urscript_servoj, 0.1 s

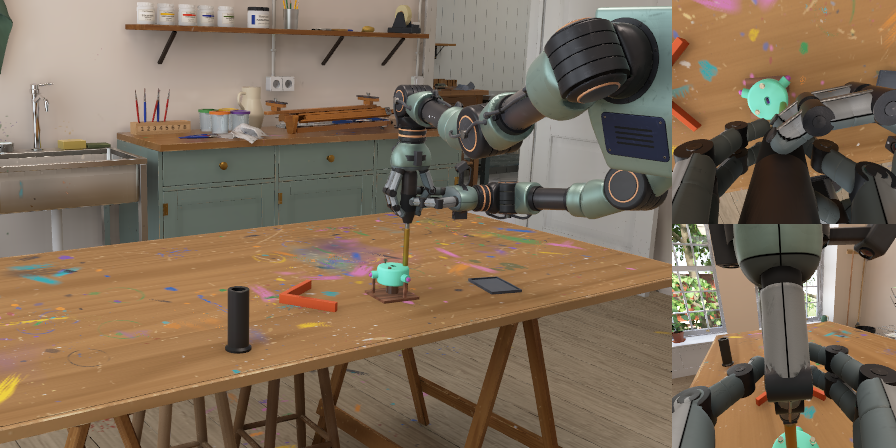R joints 34 -7 48 87 -67 -8, 657 56 216, 31 95 1, 95 -31 0, 30, tips 0 -23 145, 12 24 147, -12 25 147. L joints 60 -18 40 -9 -100 87, 660 61 195, 1 -1 -100, -28 -96 0, 24, tips 0 21 145, 12 -20 147, -12 -21 147. Torso joints 743. Base. Camera -747 1258 553, 80 -57 -21, -58 -82 3
servoj([0.5967, -0.1305, 0.8405, 1.5261, -1.1722, -0.1457]) # right
rq_move(194) # right
set_thumb([0.000, -0.023, 0.145]) # right
set_index([0.012, 0.024, 0.147]) # right
set_middle([-0.012, 0.025, 0.147]) # right
servoj([1.0389, -0.3057, 0.6955, -0.1539, -1.7389, 1.5266]) # left
rq_move(206) # left
set_thumb([0.000, 0.021, 0.145]) # left
set_index([0.012, -0.020, 0.147]) # left
set_middle([-0.012, -0.021, 0.147]) # left
set_torso([0.743])
set_base([0.000, 0.000, 0.0000])

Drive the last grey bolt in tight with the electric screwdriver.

servoj([0.5949, -0.1298, 0.8428, 1.5254, -1.1716, -0.1442]) # right
rq_move(189) # right
set_thumb([0.000, -0.024, 0.145]) # right
set_index([0.012, 0.026, 0.147]) # right
set_middle([-0.012, 0.026, 0.147]) # right
servoj([1.0418, -0.3036, 0.6864, -0.1491, -1.7385, 1.5277]) # left
rq_move(237) # left
set_thumb([0.000, 0.014, 0.143]) # left
set_index([0.012, -0.015, 0.145]) # left
set_middle([-0.012, -0.016, 0.145]) # left
set_base([0.000, 0.000, -0.0001])
